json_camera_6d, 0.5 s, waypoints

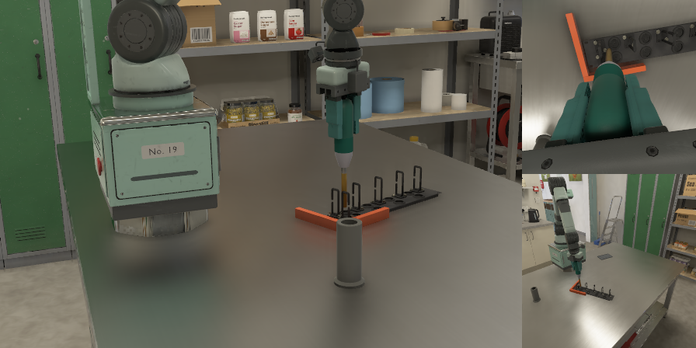R 156 -85 1315, 5 94 33, 76 -25 60, 36. Camera 449, -3 -96 -26
{"arm": {"position": [0.156, -0.085, 1.315], "rotation": [-0.649, -0.223, 0.727, 0.759, -0.251, 0.601], "gripper": 0.036}}

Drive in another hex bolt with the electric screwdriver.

{"arm": {"position": [0.162, -0.084, 1.320], "rotation": [-0.648, -0.181, 0.740, 0.762, -0.150, 0.630], "gripper": 0.026}}
